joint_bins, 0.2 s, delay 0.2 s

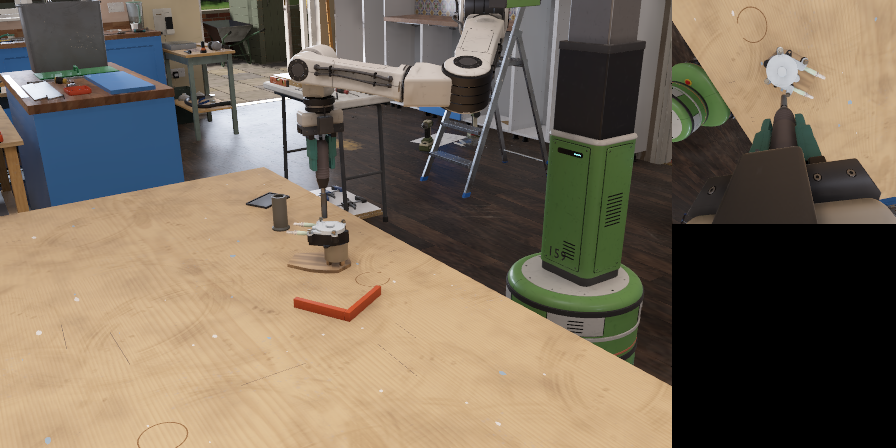R joints -50 73 86 103 -74 -98 -132, 770 -22 227, 0 1 -100, 99 -16 0, 32. Torso joints 485. Base. Camera 1453 1291 645, -45 -82 -36, -87 49 -4

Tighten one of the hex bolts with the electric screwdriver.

128 128 128 128 128 128 128 0 128 128 128 128
